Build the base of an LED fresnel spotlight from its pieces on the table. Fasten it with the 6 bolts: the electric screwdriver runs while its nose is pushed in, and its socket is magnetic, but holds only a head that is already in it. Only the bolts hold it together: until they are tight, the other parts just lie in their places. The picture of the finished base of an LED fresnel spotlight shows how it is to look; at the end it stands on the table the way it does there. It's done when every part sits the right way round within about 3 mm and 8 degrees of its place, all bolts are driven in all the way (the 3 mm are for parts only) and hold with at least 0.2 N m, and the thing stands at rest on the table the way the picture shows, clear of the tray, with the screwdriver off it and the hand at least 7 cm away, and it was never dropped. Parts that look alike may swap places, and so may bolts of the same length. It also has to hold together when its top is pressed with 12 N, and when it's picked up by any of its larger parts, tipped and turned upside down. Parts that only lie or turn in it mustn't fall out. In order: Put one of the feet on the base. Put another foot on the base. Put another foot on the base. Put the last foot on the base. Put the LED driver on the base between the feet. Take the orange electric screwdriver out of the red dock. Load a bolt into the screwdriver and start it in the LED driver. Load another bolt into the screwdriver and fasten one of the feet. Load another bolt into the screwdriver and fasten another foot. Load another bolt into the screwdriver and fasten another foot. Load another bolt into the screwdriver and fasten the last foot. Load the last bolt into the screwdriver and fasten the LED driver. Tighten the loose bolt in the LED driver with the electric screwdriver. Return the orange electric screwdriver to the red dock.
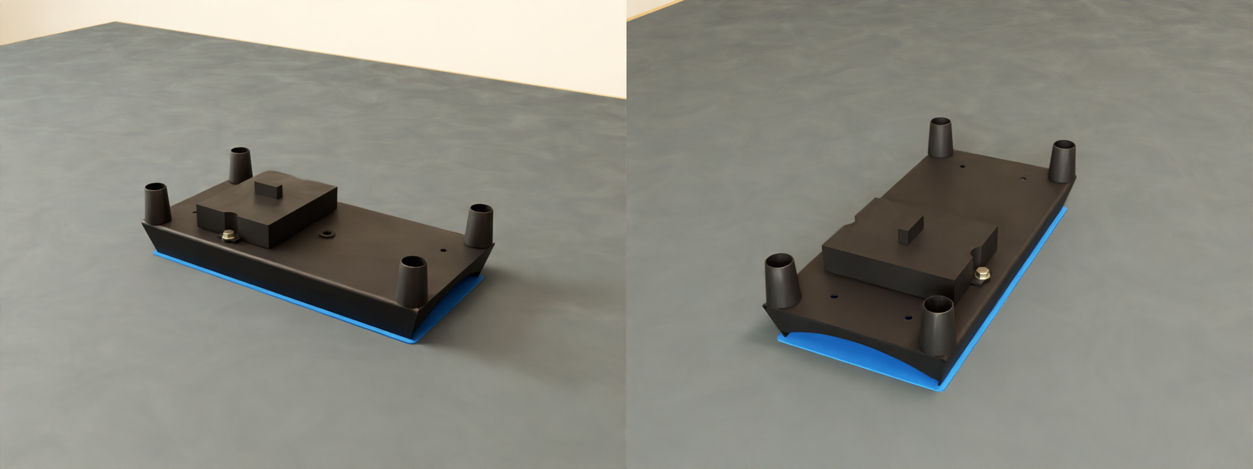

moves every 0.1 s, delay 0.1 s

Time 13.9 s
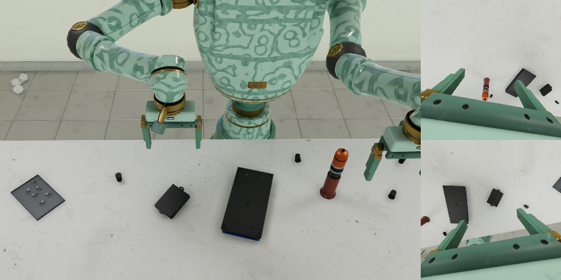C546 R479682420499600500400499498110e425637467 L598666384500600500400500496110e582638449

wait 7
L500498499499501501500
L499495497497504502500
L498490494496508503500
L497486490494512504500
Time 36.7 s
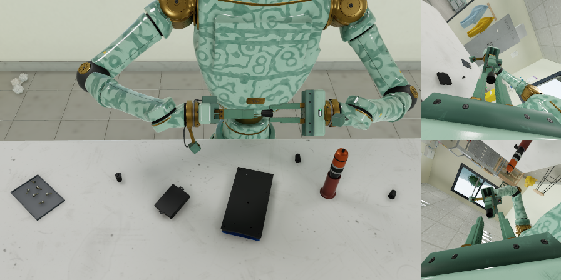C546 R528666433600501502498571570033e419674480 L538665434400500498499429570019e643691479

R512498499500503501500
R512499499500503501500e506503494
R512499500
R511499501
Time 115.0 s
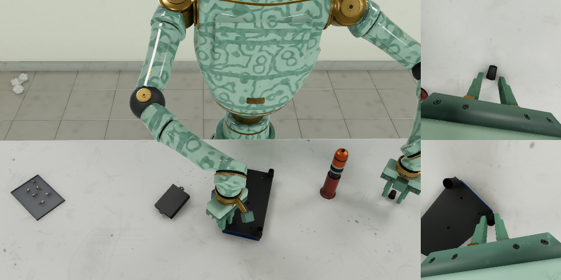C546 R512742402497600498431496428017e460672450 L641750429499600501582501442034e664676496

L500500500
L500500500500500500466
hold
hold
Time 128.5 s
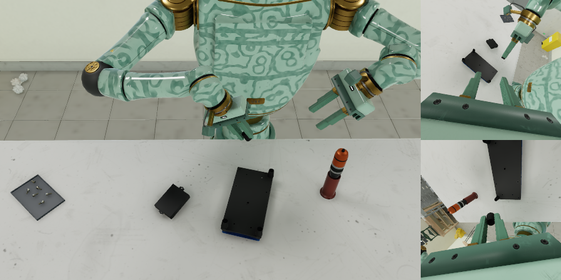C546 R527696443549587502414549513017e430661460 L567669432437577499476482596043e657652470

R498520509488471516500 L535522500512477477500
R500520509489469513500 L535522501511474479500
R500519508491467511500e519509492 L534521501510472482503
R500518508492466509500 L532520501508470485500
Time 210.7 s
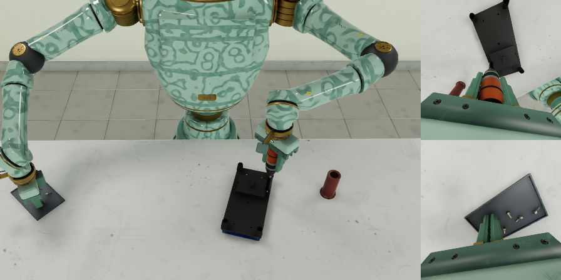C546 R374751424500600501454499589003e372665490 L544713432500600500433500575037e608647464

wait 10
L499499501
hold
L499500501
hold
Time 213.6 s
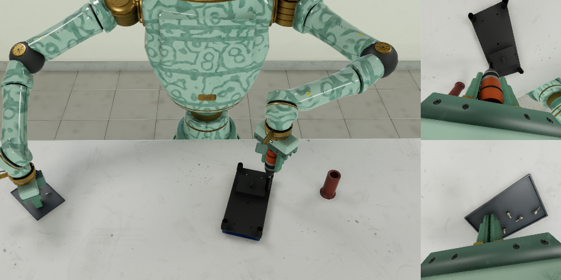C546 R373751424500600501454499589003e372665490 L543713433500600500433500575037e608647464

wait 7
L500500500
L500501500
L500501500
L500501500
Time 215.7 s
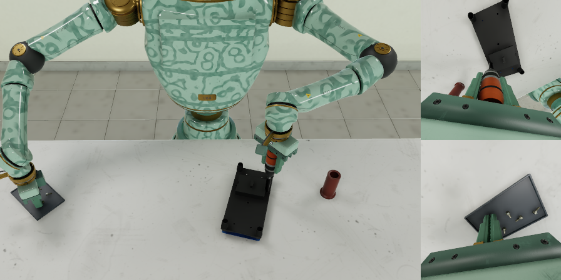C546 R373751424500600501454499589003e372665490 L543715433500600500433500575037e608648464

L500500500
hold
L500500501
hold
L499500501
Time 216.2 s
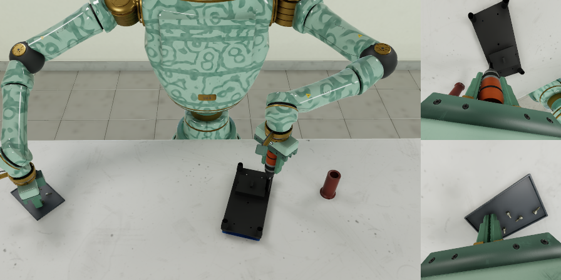C546 R373751424500600501454499589003e372665490 L543715433500600499433500575037e608648464

L498500499
L500501499
hold
L502500501
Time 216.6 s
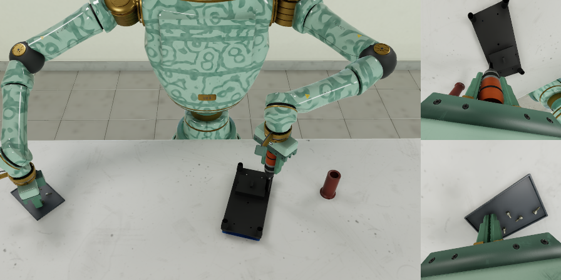C546 R373751424500600501454499589003e372665490 L543715432500600500433500575037e608648463

L501500502
L499500501
L497500500
L499500499
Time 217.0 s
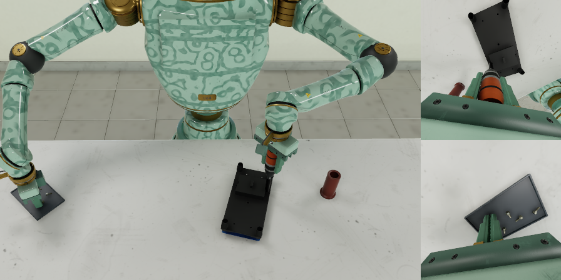C546 R373751424500600501454499589003e372665490 L543715433500600499433501575037e608648464

L501500498
L502500500
L502500502
hold
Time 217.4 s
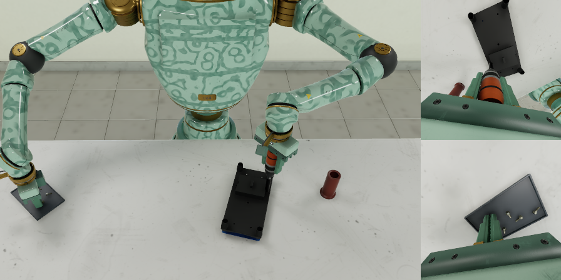C546 R373751424500600501454499589003e372665490 L544715432499600500433500575037e608648464

hold
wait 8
L500501500
L500503500
L499504501
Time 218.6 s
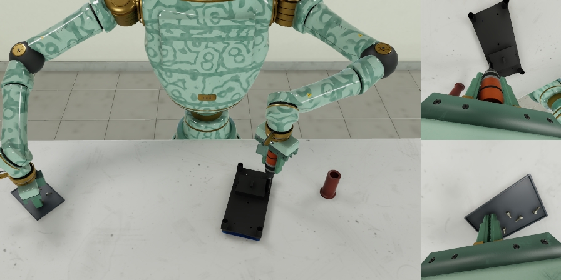C546 R373751424500600501454499589003e372665490 L544715433499600499433500575037e609648464

L499505501
L499505500
hold
hold
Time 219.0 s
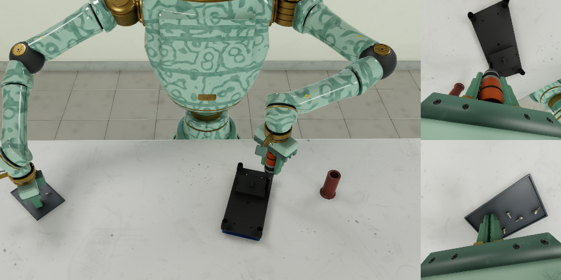C546 R373751424500600501454499589003e372665489 L543716433500600499433501574037e608649464

L500503501
hold
hold
L500502500
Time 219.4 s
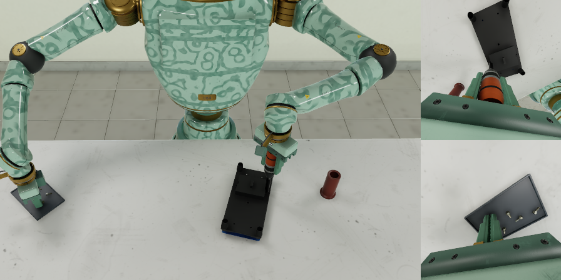C546 R373751424500600501454499589003e372665490 L543716433500600499433501574037e608649464

L500500500
L500499500
hold
hold
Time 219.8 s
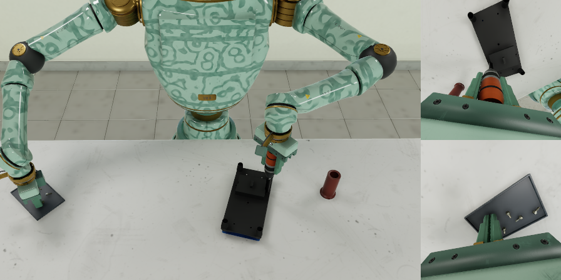C546 R373751424500600501454499589003e372665490 L543715432500600500433500575037e608649464

hold
hold
hold
hold
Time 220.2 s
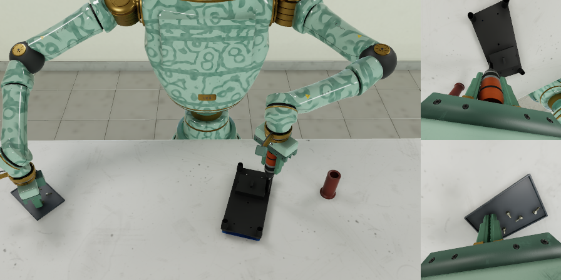C546 R373751424500600501454499589003e372665490 L543715432500600500433500575037e608648464

hold
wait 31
R500497501 L500499501
R500489501 L500494501
R504478500500501499500 L500488501
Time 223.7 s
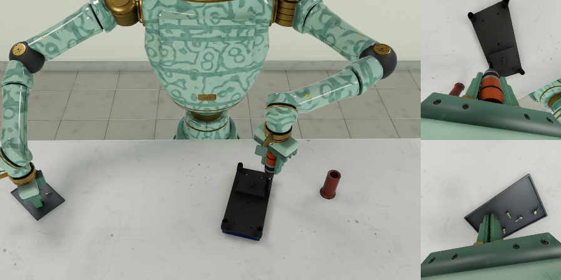C546 R373751424499600501454499589003e372665490 L543715432500600500433500575037e608648464

R513467501501501497500 L500480500
R524467502502501494500 L499474500
R539475501502502490500 L496466500
R549484501503502487500 L493458499
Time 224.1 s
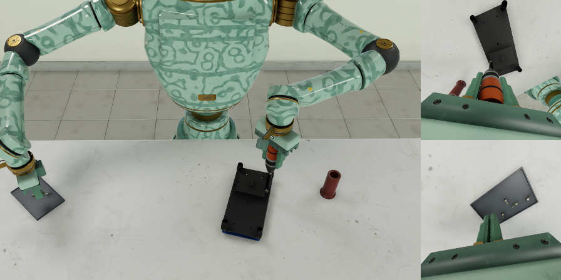C546 R379739425504600502455500589003e369660492 L543708433500600500433500575037e609644464

R552488502503502485500 L488452499
R553489502503503485500 L486450499
R555490502504503485500 L485449499
R555491502504502486500 L487453499
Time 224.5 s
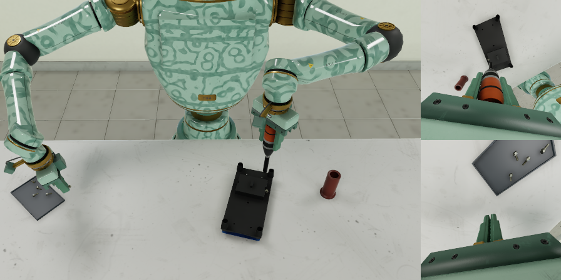C546 R401733425524597505460505591003e370660490 L539688432500600500433500575037e605631462

R554489502504502486500 L488459499
R553488502504503485500 L490469500
R552488502503503485500 L493482500
R552488503504502486500 L495492500
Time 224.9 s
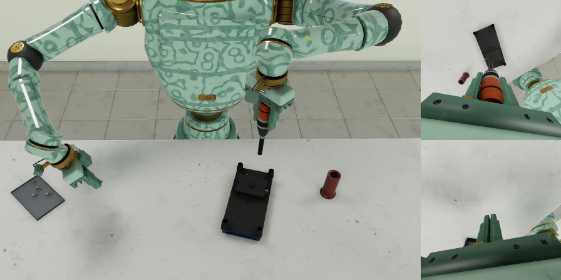C546 R425728426544589510464507593003e373663486 L534671432500600500433500575037e600620461

R554488502504502486500
R554489502504503486500e511508488
R553490502504503486500
R553490502504502486500
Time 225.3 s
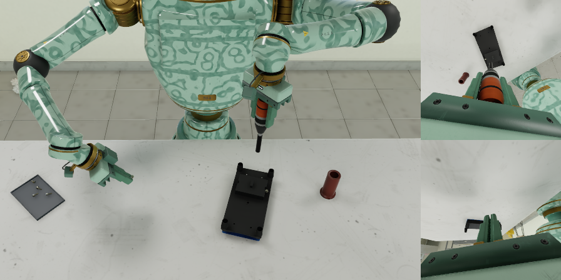C546 R445724427560579512469509595003e378666481 L532669431500600500433500575037e599618461

R552490502504502486500
R551489502504502486500
R551488502505502486500
R551489502505502486500
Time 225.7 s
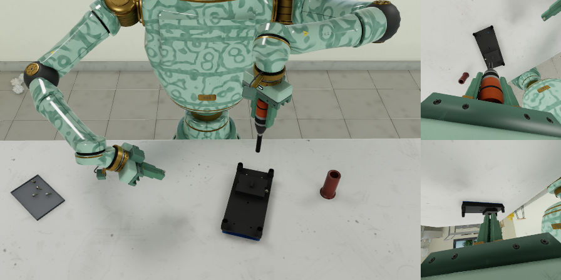C546 R471719427577562516474508596003e385673476 L532669431500600500433500575037e599618461

R551488503504502486500
R551487503504502486500
R551487503505501486500
R551488502505501486500
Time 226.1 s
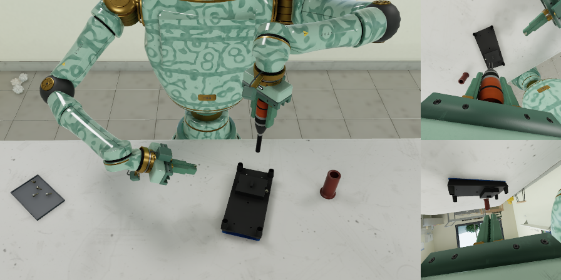C546 R494714429588543518478505597003e396681471 L532669431500600500433500575037e599618461

R551488500504502487500
R549490501504502488500
R544494502503501490500
R540497503502501493500
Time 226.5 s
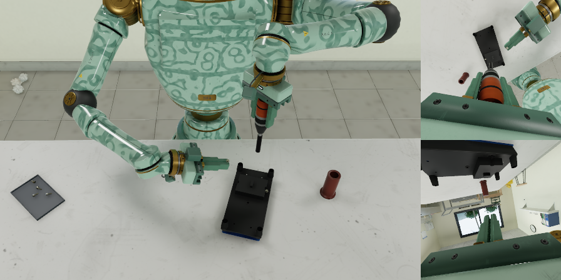C546 R516709429595524519480502598003e411689468 L532669431500600500433500575037e599618461

R536500504502501496500
R529502504
R520503503
R512502503
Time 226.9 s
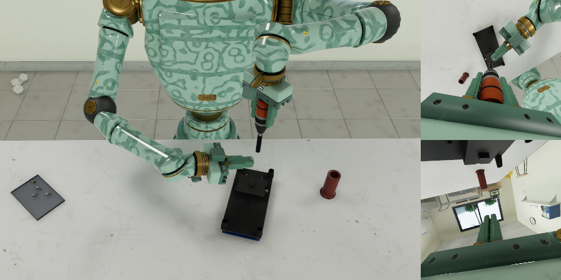C546 R532708431597516519480500598003e423693467 L532669431500600500433500575037e599618461

R505501501
hold
hold
hold
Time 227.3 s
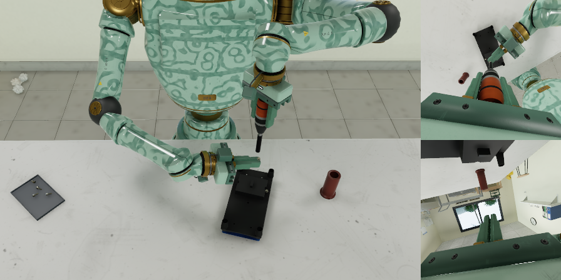C546 R535709431597517519481501598003e426694466 L532669431500600500433500575037e599618461

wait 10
L500501501
L501506501
L503510502
L503511502
L502510501
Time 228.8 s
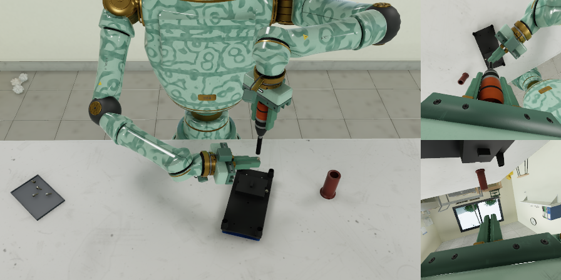C546 R535709431597517519481501598003e426694466 L533672432500600500433500575037e600620461

L501507501
R499499501500500499500 L501505501
L501504500
R500499501 L501502500
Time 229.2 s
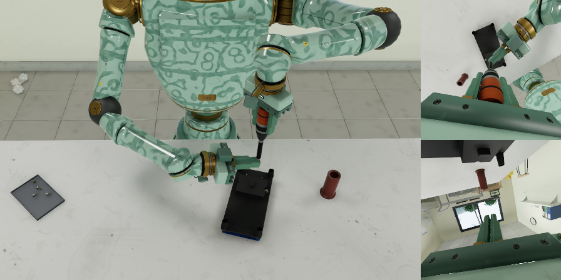C546 R535709431597516519481501598003e426694466 L534676432500600500433500575037e601623461

hold
L500500501
hold
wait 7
L500500501500499500500
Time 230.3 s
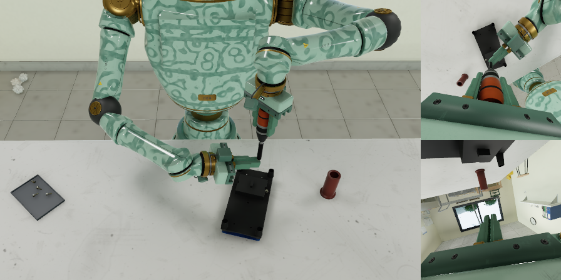C546 R535709431597516519481501598003e426694466 L534677432500600500433500575037e601623461

L500500500500496500500
L501500500500490500500
L501500501500480500500
L500500503499472500500
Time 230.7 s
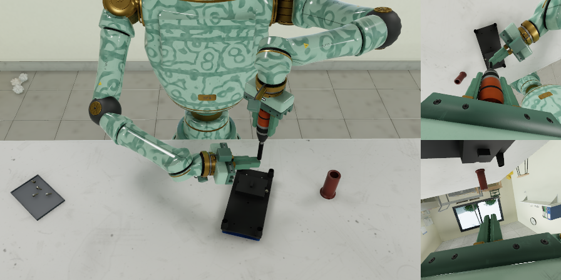C546 R535709431597516519481501598003e426694466 L534677431500600500425500566037e601623461

L499500503500468500500
L498499502500467500500
L498500500500466500500
L498500499500467500500
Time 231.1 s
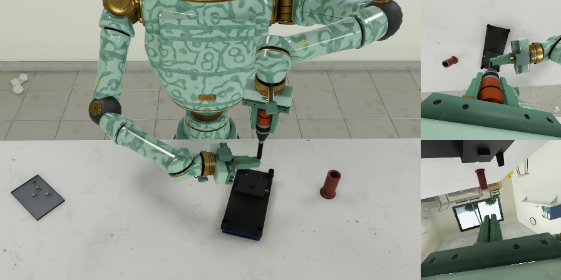C546 R535709431597516519480501598003e426694467 L534677432501600500404501529037e600617462

L499500498500466501500
L500499499500467501500
L501499500499473500500
L501498501499481500500
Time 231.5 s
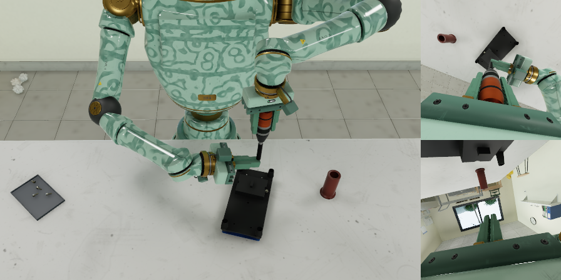C546 R535709431597516519481501598003e426694466 L533677430500600501404501473037e598612463

L501498501499494500500
L500499500499503500500
L500499500499504500500
hold
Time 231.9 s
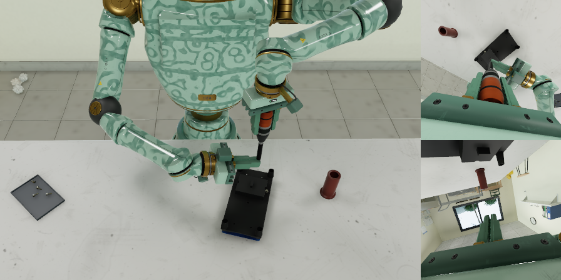C546 R535709431597516519481501598003e426694467 L533677430500600501406500465037e598611464

hold
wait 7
R500500501500500500521
hold
hold
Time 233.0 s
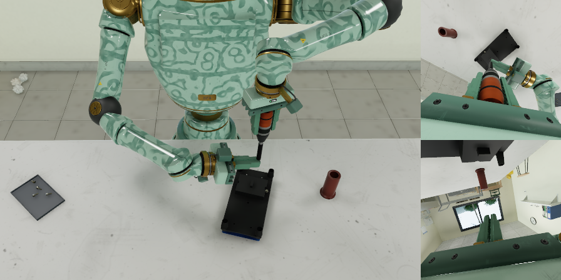C546 R535709431597516519481501598003e426694467 L533677430500600501406500466037e598611464

hold
hold
R502503501
R504508501
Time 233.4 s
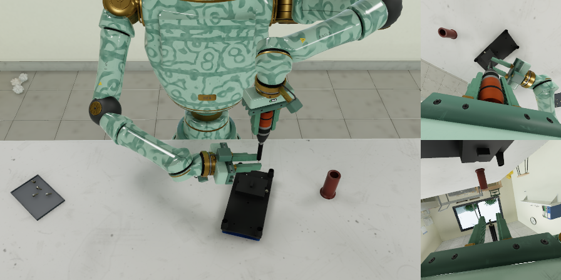C546 R535709431597516519481500598024e426694467 L533677430500600500406500466037e598611464

R505512502
R505515502
R505513501
R504509501
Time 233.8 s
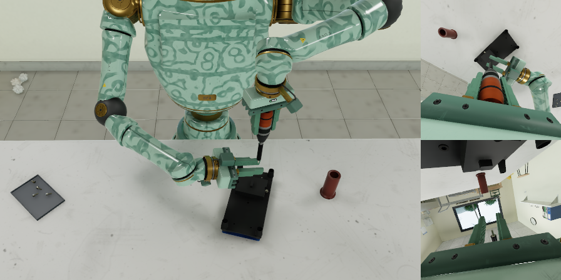C546 R538715432597516519481500598024e429696468 L533677430500600500406500466037e598611464

hold
R500501501
hold
hold
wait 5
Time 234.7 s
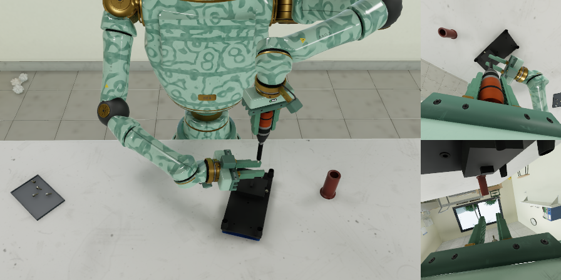C546 R538717432597516519481501598024e431697469 L533677430500600500406500466037e598611464

hold
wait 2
R494499500 L500493501
R486500499499500501500 L501486503
R473501498497499502500 L507495509
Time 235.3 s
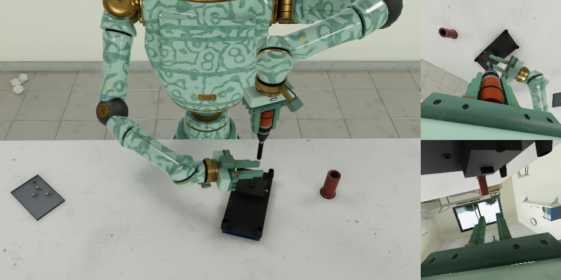C546 R537717431597516519481501598024e430697469 L534676430500600500406500466037e598611464

R460501498495499504500 L515512517
R454503500492498508500 L521526521e524519508
R451505501489496512503e458481499 L523532521
R450506502486495514500 L521533520
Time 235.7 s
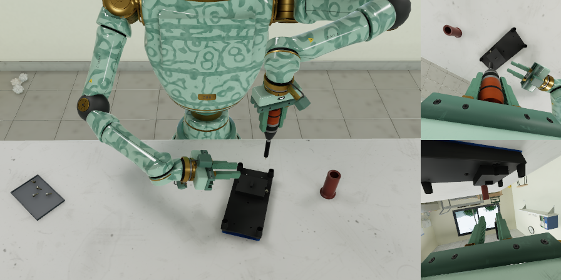C546 R519718431594527519478509597024e417694470 L541683437500600500406500466037e605614468

R448508503485494515495 L518533519
R449506504485492515500 L513530515
R450506505486491515500 L508529510
R449507504485490515500 L505523505
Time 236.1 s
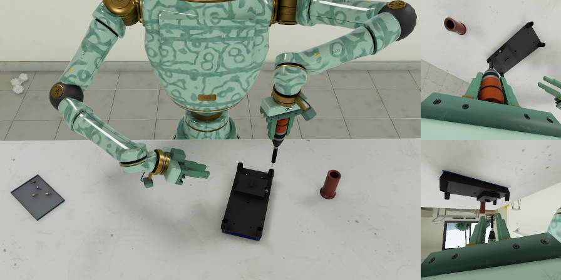C546 R496721432584551518466524591021e399685471 L548698444500600500406500466037e614624471

R449507503484488514500 L502515502
R449507504483484513500 L500507501
R448506504481481511503
R448506504480478509500
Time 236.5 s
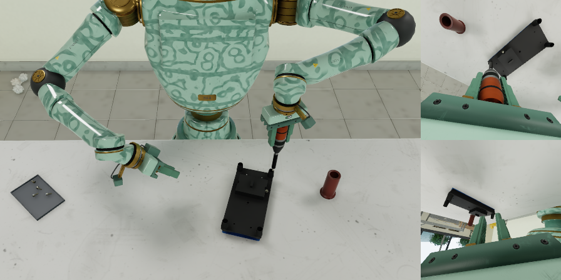C546 R474724433568571517443536574021e388676475 L549704445500600500406500466037e615628471

R448506504479475508494
R448505503478472507500
R450503503478468505493
R450503503478465503500 L500499501
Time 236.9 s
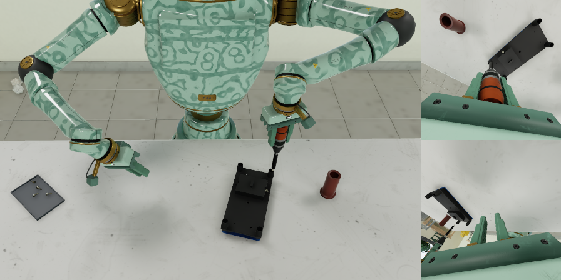C546 R451726434553583515418547532017e379671482 L549704445500600500406500466037e615628471

R452505503479464502500
R454505503479462501500
R456503502480461500500
R459502502481462499503
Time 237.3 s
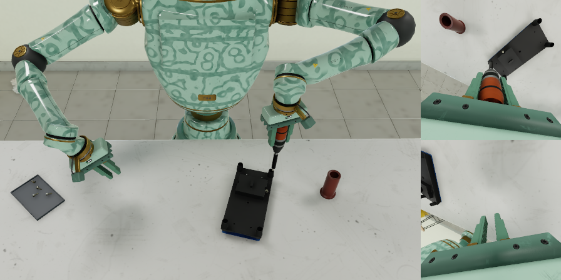C546 R430728436543589514417546468017e373667489 L548704445500600500406500466037e615628471

R461502503482461498500
R462502503482460498495
R462502503483460498494
R463503503484461498500
